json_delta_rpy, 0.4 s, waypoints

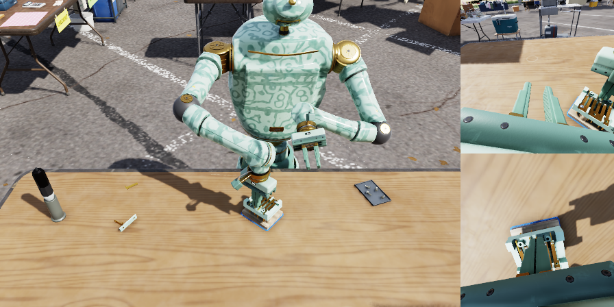R 562 -111 840, 0 0 -100, -66 -75 0, 0. L 493 74 945, 93 3 -35, -7 -96 -27, 22. Base. Camera 1359 -204 1695, -78 1 -63, 1 100 0

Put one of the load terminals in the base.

{"right": {"position": {"x": -0.5, "y": 0.0, "z": -3.6}}}
